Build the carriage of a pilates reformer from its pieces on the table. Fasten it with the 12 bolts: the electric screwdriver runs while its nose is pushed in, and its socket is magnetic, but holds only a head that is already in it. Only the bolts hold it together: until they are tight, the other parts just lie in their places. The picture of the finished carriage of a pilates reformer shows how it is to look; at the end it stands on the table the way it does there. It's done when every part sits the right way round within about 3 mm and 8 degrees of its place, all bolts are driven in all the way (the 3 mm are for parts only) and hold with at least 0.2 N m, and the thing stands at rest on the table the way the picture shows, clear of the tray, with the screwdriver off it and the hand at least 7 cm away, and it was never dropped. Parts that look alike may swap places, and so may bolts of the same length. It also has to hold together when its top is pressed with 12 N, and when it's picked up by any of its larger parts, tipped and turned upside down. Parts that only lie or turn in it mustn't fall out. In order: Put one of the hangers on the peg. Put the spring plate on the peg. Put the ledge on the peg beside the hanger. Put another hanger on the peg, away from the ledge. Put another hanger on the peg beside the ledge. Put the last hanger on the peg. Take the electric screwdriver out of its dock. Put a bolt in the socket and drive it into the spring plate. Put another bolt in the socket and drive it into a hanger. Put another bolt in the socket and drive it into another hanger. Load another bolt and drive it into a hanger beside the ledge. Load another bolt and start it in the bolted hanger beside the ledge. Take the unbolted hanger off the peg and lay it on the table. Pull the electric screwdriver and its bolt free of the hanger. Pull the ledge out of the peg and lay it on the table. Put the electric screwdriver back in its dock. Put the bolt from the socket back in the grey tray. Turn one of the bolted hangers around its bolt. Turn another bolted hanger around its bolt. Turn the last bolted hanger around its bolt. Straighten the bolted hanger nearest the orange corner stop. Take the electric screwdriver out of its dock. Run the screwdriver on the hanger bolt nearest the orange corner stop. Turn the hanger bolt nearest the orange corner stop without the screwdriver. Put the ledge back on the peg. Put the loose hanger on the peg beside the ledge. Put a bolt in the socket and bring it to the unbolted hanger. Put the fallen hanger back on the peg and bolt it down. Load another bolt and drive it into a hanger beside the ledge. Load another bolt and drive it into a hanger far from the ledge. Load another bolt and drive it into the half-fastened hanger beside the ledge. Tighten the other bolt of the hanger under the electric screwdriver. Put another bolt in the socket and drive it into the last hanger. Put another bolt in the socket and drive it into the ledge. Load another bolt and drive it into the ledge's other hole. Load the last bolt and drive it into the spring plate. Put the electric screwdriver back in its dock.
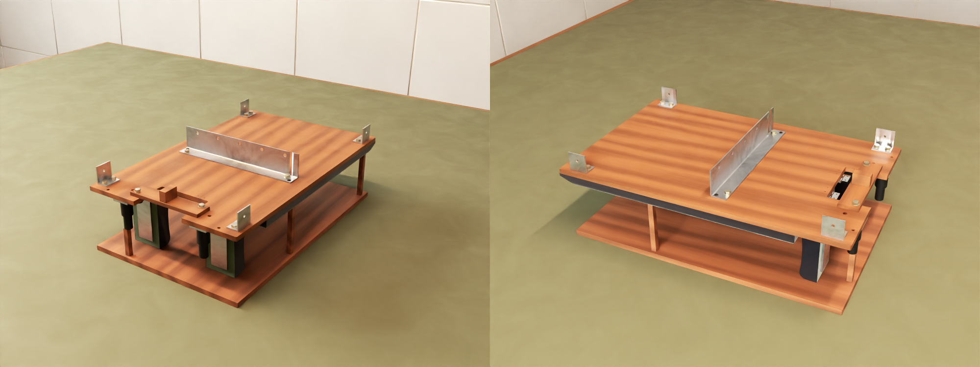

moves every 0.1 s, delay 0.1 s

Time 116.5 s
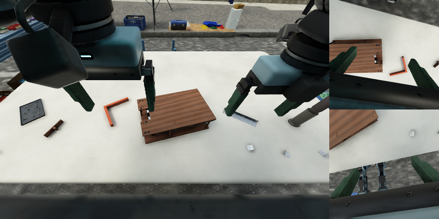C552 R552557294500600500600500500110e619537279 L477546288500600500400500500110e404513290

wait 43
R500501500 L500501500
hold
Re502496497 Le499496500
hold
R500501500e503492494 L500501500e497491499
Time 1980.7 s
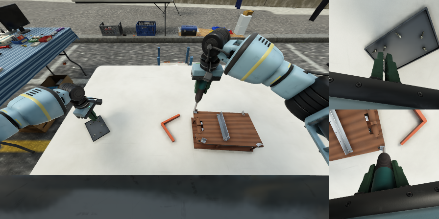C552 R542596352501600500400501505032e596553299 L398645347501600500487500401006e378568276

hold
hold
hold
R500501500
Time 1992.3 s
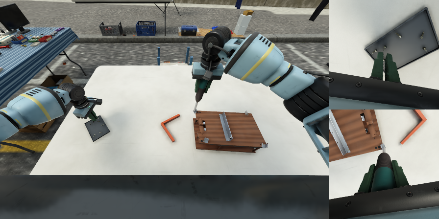C552 R542595353500600499400500507032e595554299 L398645347501600500487500401006e378568275

hold
hold
hold
hold
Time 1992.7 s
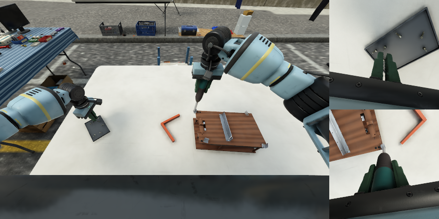C552 R542595353500600499400500507032e595554299 L398645347501600500487500401006e378568275

hold
hold
hold
hold
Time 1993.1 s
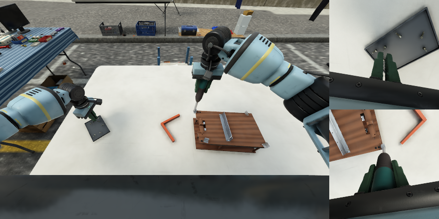C552 R542595353500600499400500507032e595554299 L398645347501600500487500401006e378568275

hold
hold
hold
hold
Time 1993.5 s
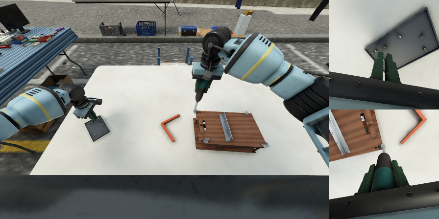C552 R542595353500600499400500507032e595554299 L398645347501600500487500401006e378568275

hold
hold
hold
hold
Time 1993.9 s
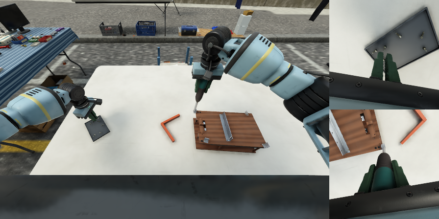C552 R542595353500600499400500507032e595554299 L398645347501600500487500401006e378568275

hold
hold
hold
hold
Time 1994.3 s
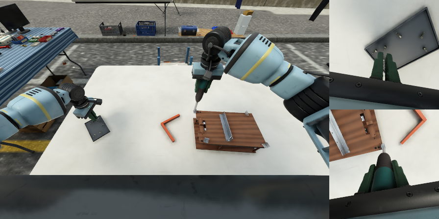C552 R542595353500600499400500507032e595554299 L398645347501600500487500401006e378568275

hold
hold
hold
hold
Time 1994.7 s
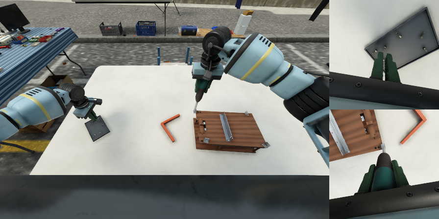C552 R542595353500600499400500507032e595554299 L398645347501600500487500401006e378568275

hold
hold
hold
hold
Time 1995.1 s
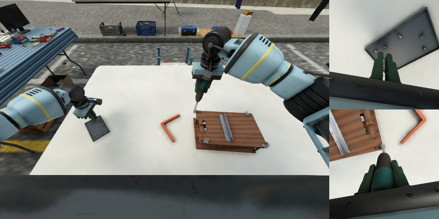C552 R542595353500600499400500507032e595554299 L398645347501600500487500401006e378568275

hold
hold
hold
hold
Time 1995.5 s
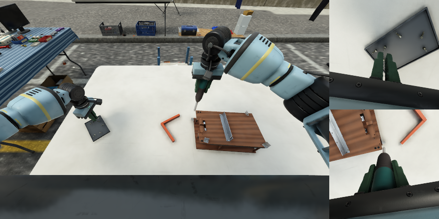C552 R542595353500600499400500507032e595554299 L398645347501600500487500401006e378568275

hold
hold
hold
hold
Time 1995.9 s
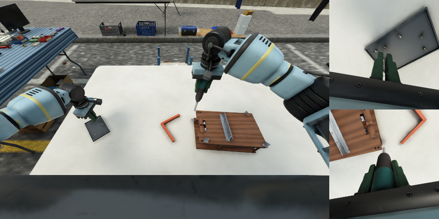C552 R542595353500600499400500507032e595554299 L398645347501600500487500401006e378568275

hold
hold
hold
hold
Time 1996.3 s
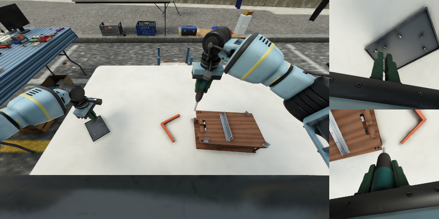C552 R542595353500600499400500507032e595554299 L398645347501600500487500401006e378568275

hold
hold
hold
hold
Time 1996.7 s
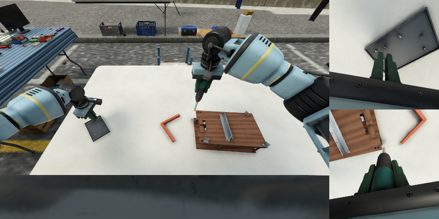C552 R542595353500600499400500507032e595554299 L398645347501600500487500401006e378568275

hold
hold
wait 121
R500496500
R500493500
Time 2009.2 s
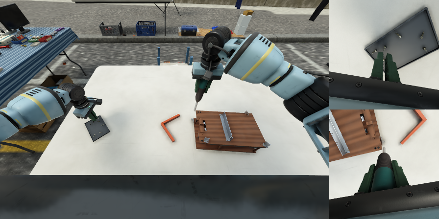C552 R542595353500600499400500507032e595554299 L398645347501600500487500401006e378568275

R500489500
R500487499
R500486499e501489501
R500486500
